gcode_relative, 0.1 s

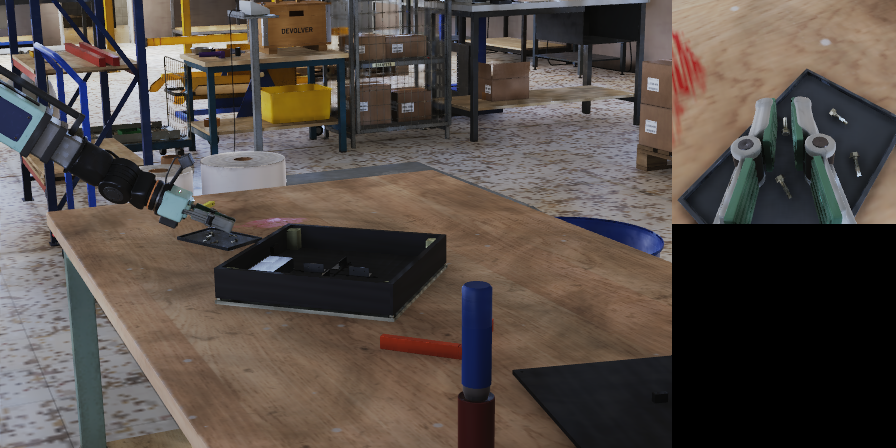R 640 -157 32, 84 -36 -41, -39 -92 -1, 10. Base. Camera 25 -2271 583, 36 90 -25, 92 -38 -2

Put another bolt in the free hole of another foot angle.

G91 G1 X0.3 Y0.0 Z-2.1
